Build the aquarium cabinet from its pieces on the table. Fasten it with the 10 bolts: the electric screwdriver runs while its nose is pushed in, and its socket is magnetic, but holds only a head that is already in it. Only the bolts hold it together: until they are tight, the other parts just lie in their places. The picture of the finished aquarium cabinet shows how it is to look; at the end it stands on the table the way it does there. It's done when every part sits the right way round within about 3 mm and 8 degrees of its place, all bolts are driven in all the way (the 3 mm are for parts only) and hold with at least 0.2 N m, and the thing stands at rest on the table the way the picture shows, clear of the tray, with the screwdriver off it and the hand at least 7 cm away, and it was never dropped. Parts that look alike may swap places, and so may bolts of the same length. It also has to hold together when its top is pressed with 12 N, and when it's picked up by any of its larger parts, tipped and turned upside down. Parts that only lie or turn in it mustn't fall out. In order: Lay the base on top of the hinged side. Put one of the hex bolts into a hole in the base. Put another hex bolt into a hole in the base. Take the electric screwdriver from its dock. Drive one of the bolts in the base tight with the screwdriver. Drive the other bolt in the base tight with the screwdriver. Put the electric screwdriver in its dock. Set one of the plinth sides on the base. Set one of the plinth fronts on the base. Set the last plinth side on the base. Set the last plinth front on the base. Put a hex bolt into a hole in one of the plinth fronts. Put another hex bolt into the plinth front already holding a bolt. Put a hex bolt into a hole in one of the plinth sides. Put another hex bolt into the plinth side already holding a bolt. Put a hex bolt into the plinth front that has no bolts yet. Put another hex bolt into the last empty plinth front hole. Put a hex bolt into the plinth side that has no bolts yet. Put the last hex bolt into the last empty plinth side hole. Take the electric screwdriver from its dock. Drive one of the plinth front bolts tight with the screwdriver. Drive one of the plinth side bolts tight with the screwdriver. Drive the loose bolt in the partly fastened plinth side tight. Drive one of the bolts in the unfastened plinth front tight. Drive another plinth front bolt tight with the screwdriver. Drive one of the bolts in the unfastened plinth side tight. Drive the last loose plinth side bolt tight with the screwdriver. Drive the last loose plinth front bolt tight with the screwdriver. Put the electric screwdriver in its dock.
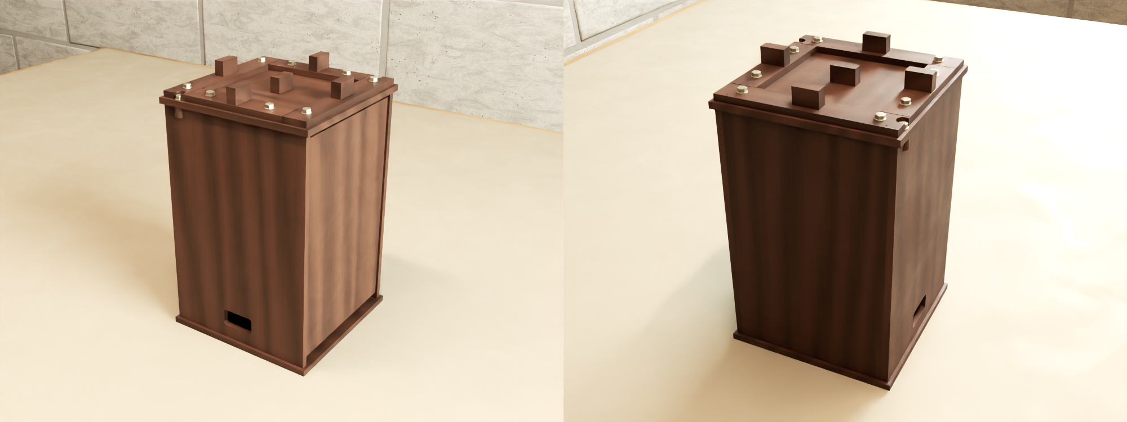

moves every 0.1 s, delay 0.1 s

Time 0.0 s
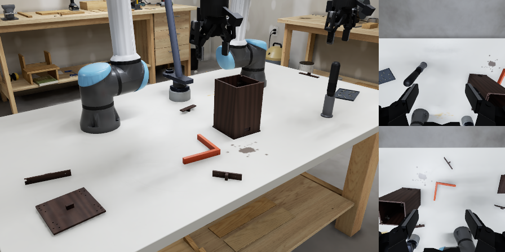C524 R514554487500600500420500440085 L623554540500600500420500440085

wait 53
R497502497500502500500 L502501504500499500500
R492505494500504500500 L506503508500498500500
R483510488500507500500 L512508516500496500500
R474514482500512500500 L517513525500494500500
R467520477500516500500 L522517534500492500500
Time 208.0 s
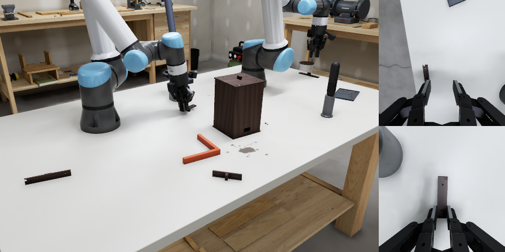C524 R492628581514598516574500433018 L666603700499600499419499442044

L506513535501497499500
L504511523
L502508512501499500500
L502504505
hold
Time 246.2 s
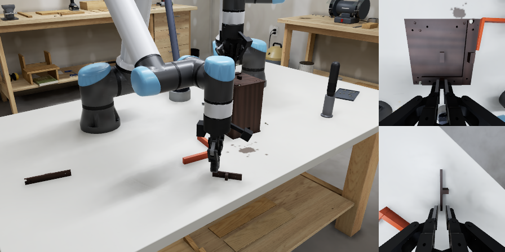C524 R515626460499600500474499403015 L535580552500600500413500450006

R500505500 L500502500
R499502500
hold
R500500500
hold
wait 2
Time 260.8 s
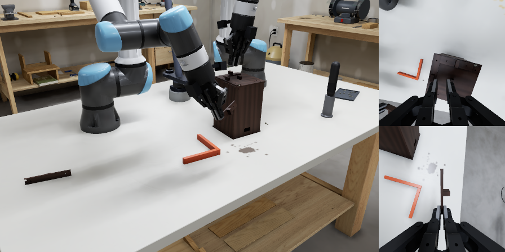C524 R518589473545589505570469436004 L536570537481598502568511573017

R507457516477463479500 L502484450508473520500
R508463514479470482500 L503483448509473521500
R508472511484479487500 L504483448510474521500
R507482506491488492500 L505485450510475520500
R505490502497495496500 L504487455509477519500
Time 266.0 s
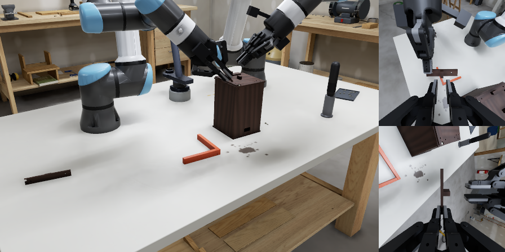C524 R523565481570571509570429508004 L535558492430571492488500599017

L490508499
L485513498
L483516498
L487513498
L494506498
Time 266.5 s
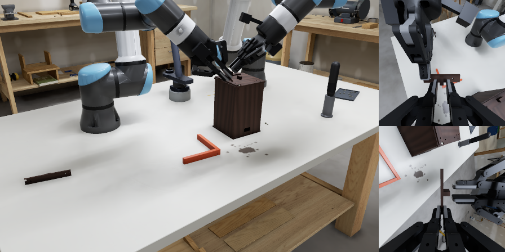C524 R523565481570571509570429508004 L530563491430571492488500599017

L498502499
hold
hold
L500499500500500500483
hold
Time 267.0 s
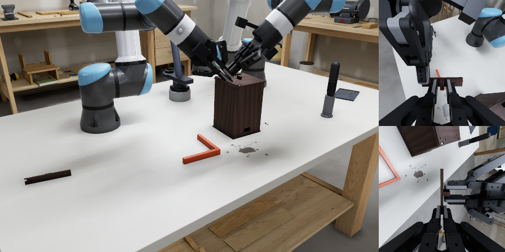C524 R523565481570571509570429508004 L528565491430571492488500599017

hold
hold
hold
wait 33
R500500501500500500514
R500500501500500500509
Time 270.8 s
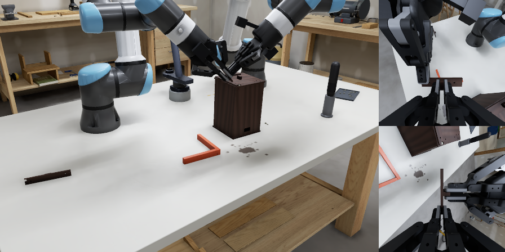C524 R523565481570571508570429508004 L528564491430571492488500599006

hold
hold
hold
hold
R500499499
R497497499
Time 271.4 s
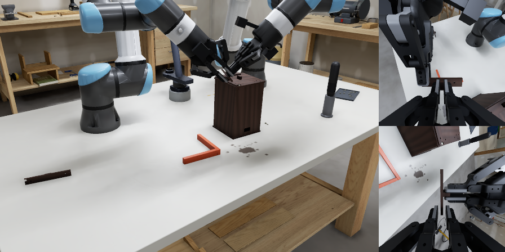C524 R523565481570571508570429508015 L528564491430571492488500599006

R493494499 L501500500
R487489499 L503497501
R481487498500501501500 L506495503499502499500
R472491496501504503500 L511495509496506495500
R465500495502508506500 L515498518493512489500
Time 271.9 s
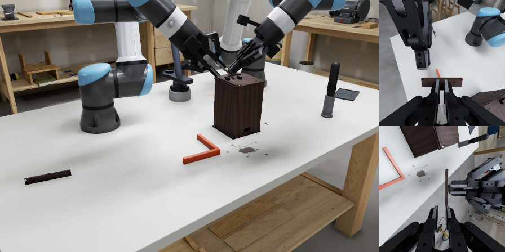C524 R516560480570571507571430507015 L530563492431572492491502600006

R459510493503512508500 L519502530489521481500
R454518491504514510500 L520507539487529475500
R452521489504515511500 L519511544487534472500
R449521488504517511529 L519514546488538471500
R450522488505517511500 L520513544490538471500
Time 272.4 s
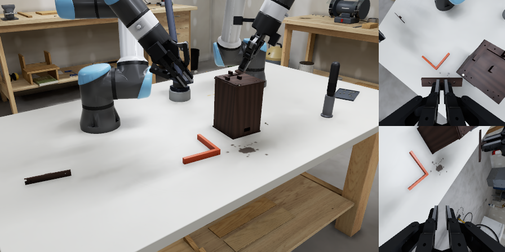C524 R492568476559581497579441484015 L540566511461592499542519589006

R450524489505517511500 L519512540493536473500
R449523490505517511500 L514514534496530478500
R450522490505517511500 L509518525498521484500
R449523489506517512500 L505518515499512490500
R451523489506517511500 L502515506500505495500
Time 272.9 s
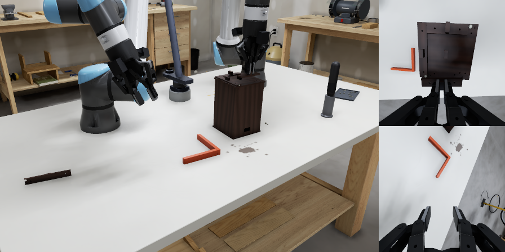C524 R465580471542590489579458454044 L548575528498600500585502552006

R450523490505517511500 L500511501
R451522490505517511500 L500506500
R449522490506517510500
R449522492506517510500
R450521494506517510500
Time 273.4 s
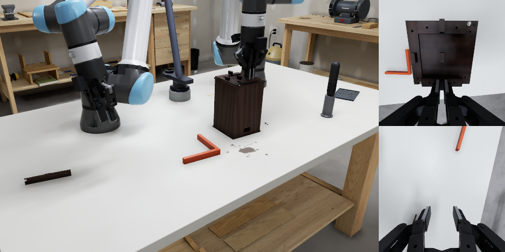C524 R438592466523597490566477428044 L548579529501600500587499550006

R450522494506517510500
R449523492506517510500
R453523492506515509500
R461523493505513508500
R472520495503509507500
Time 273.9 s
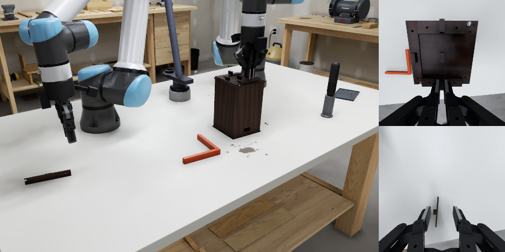C524 R413604462506600498543495410044 L548579529500600500587500550006

R485515497502505504500
R493510498501503502500
hold
R499501499
hold
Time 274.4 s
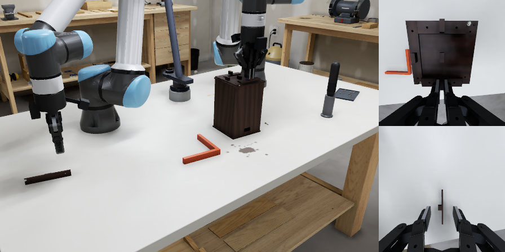C524 R407609461501600500537500407044 L548579529501600500587499550006

hold
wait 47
R500501500
R500505500 L500501500499500500500
R499510499500500501471 L500502500
R498518499 L500503501
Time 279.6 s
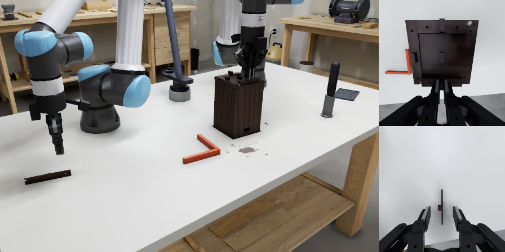C524 R407611461501600500537500407044 L548579529501600499587500550006

R498526500500499501500
R499530501 L499502500
R501530501 L499502500
R502525501 L499503500
R501518500499500501500 L499503500
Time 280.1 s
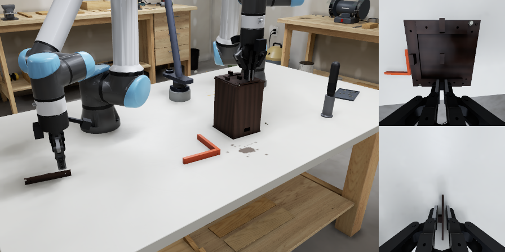C524 R406625461500600501538501407015 L548580529501600499587500550006

R500511500
R500505499
R500502499
hold
hold
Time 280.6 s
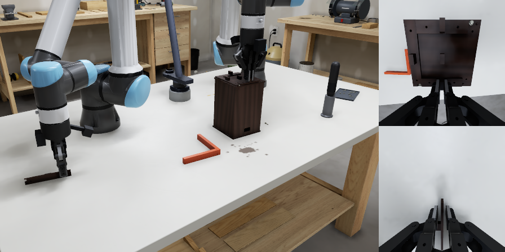C524 R406629461499600500538500407015 L548580529501600499586500550006

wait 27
R500500500500500500485
L499501500
L499499500
hold
hold
L501502500
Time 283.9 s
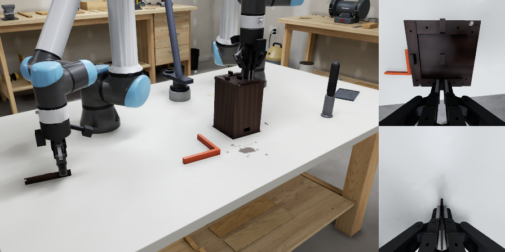C524 R406629461499600500538500407004 L548580529501600499587500550006

L501503500
L501504500
hold
hold
L499502501500500500500
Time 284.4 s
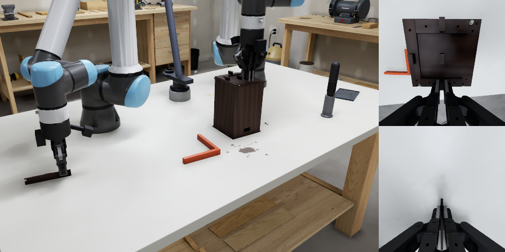C524 R406629461499600500538500407004 L548581529501600499587500550006

hold
hold
hold
hold
hold
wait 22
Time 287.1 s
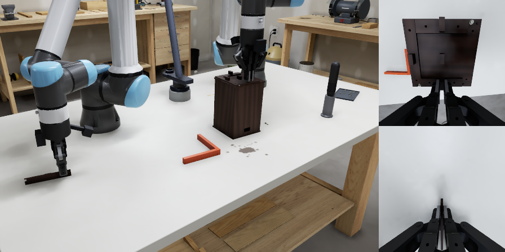C524 R406629461499600500538500407004 L548581529501600499587500550006

L500502501500500501515
R499497500 L500502501500500501510
R500493500
R503485501500501499500 L500500500
R507478502500503498500
R517474505500507496500 L500497500
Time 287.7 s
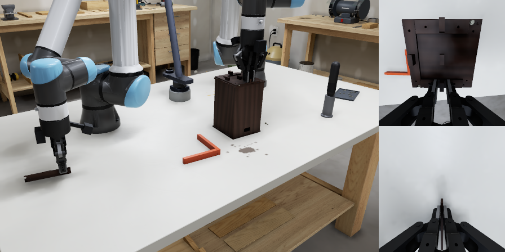C524 R407626461499600500537500407004 L548581529500600499587501550017

R528476509500511494500 L500494500
R538475513500516492500 L497487497499501503500
R544476516501519490500 L492481494497501506500
R547477516502519488500 L485475489494502513500
R550476517503520488500 L478473486491504520507
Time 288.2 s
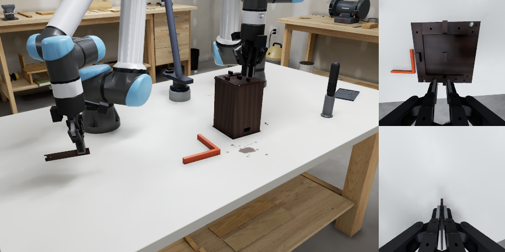C524 R423612466510599497514496401004 L546576528496600497587505549017

R548476517505520488500 L471472483488505525500
R546475516507519488500 L466473480486505528500
R548476518508519487500 L465475479486505528500
R549477521510519488500 L468477479487505526500
R547477520511519489500 L474484483490504521500
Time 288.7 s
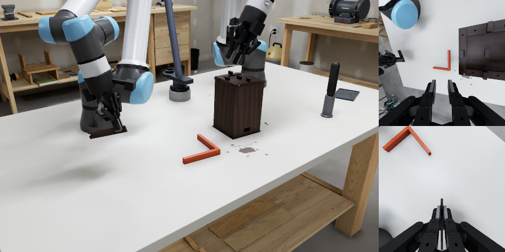C524 R449599475529596499477505403004 L531562519453586479578551536024

R545476519513518489500 L481493487493503515500
R546476518514518489500 L488499492496502508500
R548474517515518489500 L494502495
R549475517517517491500 L497502498
R550475516518516491500
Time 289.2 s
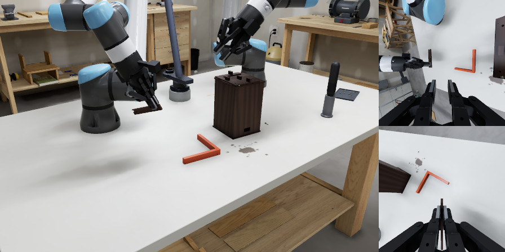C524 R474586485547588506449532420004 L522557513435571474567570526024

R549476516519516492500
R548477515521515493500
R545478514521514494500
R543478514520513495500
R536479512515510496500
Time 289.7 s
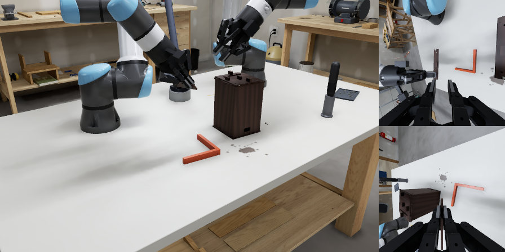C524 R500573493560577520436562454004 L521558512435571474566570526024

R528482508511507497500
R519487505507504498500
R509493503
R504496502501500499500
R501499500
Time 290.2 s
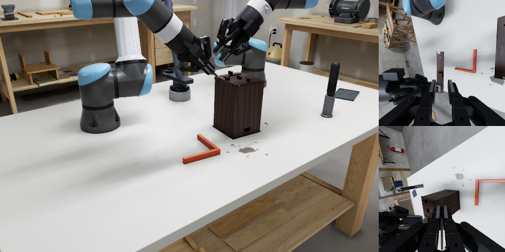C524 R513565497565571526434571473004 L521558512435571474566570526024

hold
hold
hold
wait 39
L499501499500500501500
L495504497499500501500
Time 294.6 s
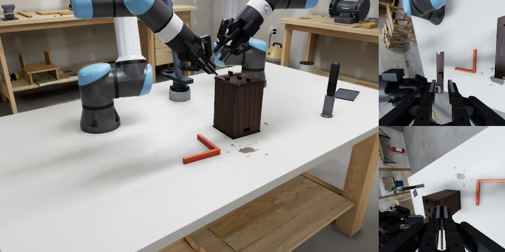C524 R513565497566571527435571474004 L521558512435571474566570526024

L490508494499500501500
L485513492499500501500
L485516493499500501500
L489512496
L495504498
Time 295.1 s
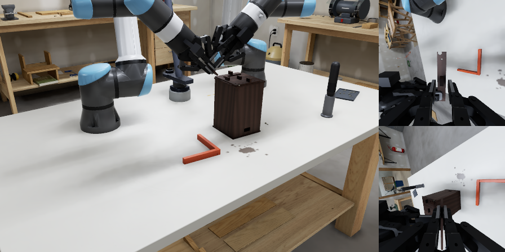C524 R513565497566571526435571474004 L516563510433570473565572525024

hold
hold
L500500501500500500476
hold
hold
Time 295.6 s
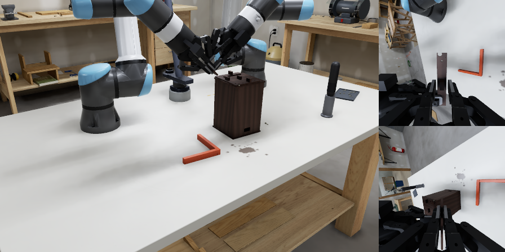C524 R513565497566570527435571474004 L514564509433569473565572525016

hold
hold
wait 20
R500500500500500500514
R500500500500500500509
hold
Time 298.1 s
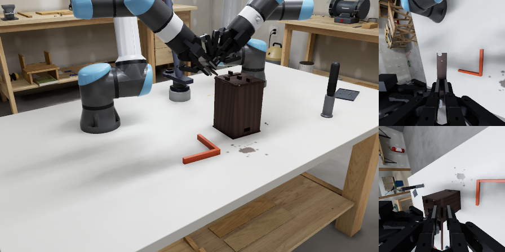C524 R513565497566571526435571473020 L514564509433569473565572525006

hold
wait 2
R499499500
R497497499
R494494498 L501499500
R491490496 L503497501
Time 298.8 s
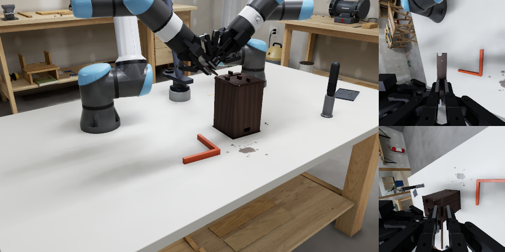C524 R512564497566571526435571474015 L514564509433569473565572525006

R489487495 L508495505501500499500
R488486494 L515496511502499496500
R489488496 L522499518504498491500
R493492497 L527502525507498486500
R496496498 L531505531509497482500
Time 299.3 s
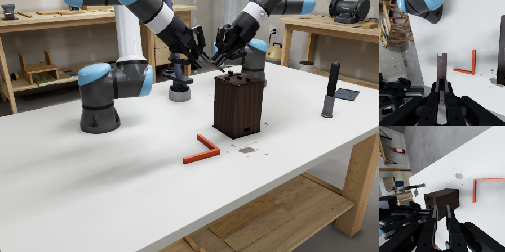C524 R506558495566570526435571474015 L521563514438574473569567528006

L534510535511496480500
L535512537512496478500
L535512537512496477500
L533511536511496478500
L533511537511497479500
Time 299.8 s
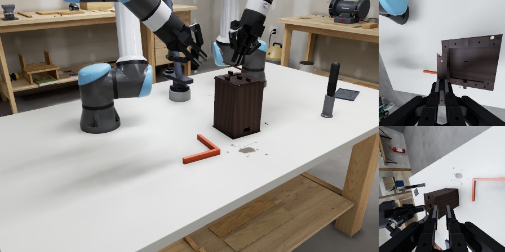C524 R505557494566570527435571474015 L539568532469594485584534542006

L530512533510497481500
L523513525508497485500
L514515516506498490500
L506514507503500494500
L502512501
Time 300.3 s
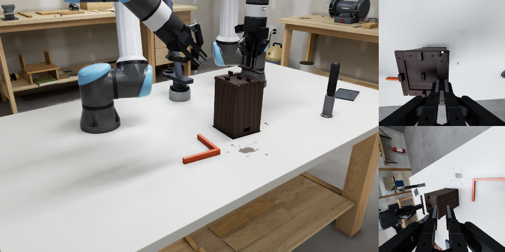C524 R505557494566571527435571474015 L553575547498600499587503549006

L501508500
L501504500
L500502500
hold
hold
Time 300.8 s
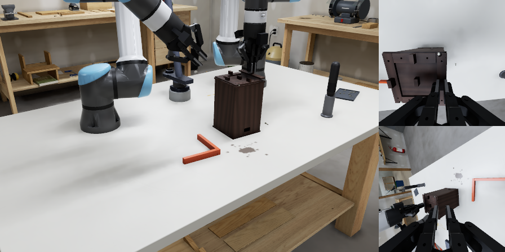C524 R505557495566571526435571474015 L553579547500600500587500549006

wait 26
L500500499500499500500
L500501499
hold
L500502500
hold
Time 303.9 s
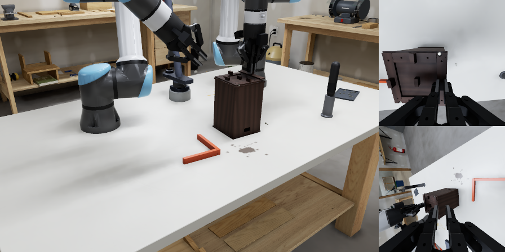C524 R505557494566571526435571474015 L553579547500600500587500550006

L500502499
L500502499
L500503500
L500504500
hold
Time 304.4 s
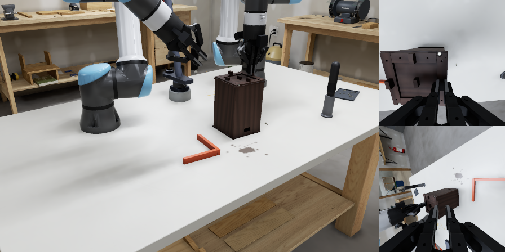C524 R505557494566571526435571474015 L553580547500600499587500550006

hold
hold
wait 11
L501501500
hold
hold
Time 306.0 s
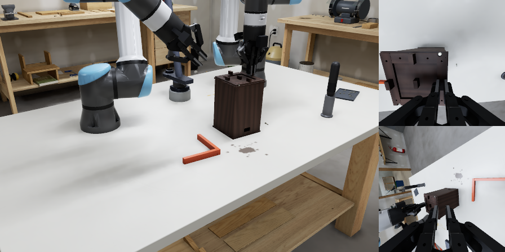C524 R505557494566571526435571474015 L553580547500600500587500550006

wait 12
L501501500500499500514
L501501500500499500510
hold
hold
hold
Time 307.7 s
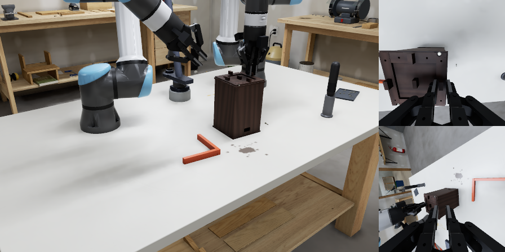C524 R505557494566571526435571474015 L553581547500600500586500550017

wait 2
L499497500
L499494500500499500500
L503490502500494500500
L509488506499486500500
L518490511498474501500
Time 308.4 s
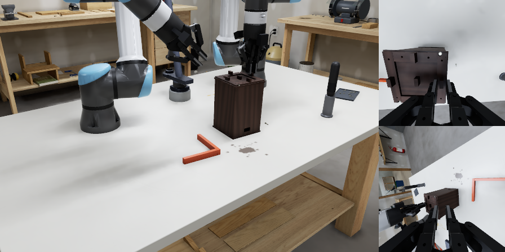C524 R506557494566571526435571474015 L554578547500600500584500554017

L524496515497463501500
L530501519497455502500
L533504522497451502500
L533505523497448502500
L530505523497449503500
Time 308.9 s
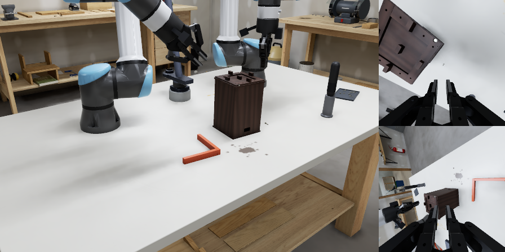C524 R505557494566570527435571474015 L568577556499600494529506596017

L530506523497448503500
L530507522497449503494
L530509521496449503500
L531510521496448504500
L531509522496449505500
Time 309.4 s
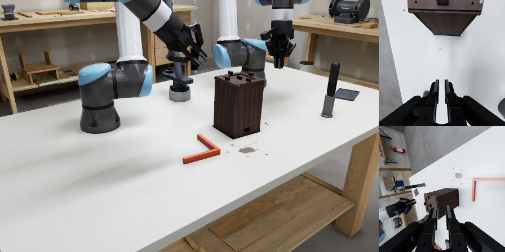C524 R505557494566570527435571474015 L584580568501599487436511576010

L532508524495448505500
L531509522495448505500
L530511521495448505500
L532512521495448506500
L532510521494449506500
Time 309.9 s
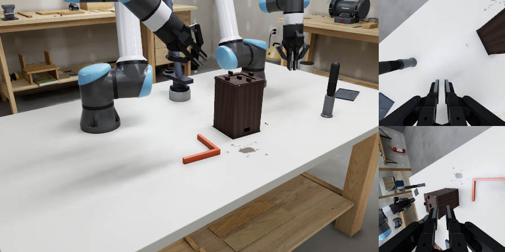C524 R505557494566570527435571474015 L601586579506598482401504489011

L533511521493449506500
L533511522493450506500
L533512524492449506500
L533513524491449506500
L532513522491450507500
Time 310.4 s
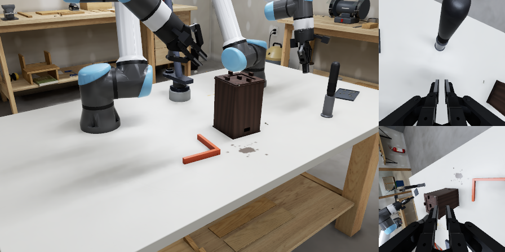C524 R505557494566570526435571474015 L619592591513597478452486413011

L532513521490449507500
L531512520490450506500
L531513521489449507500
L532513520488449507500
L531513519488450506500
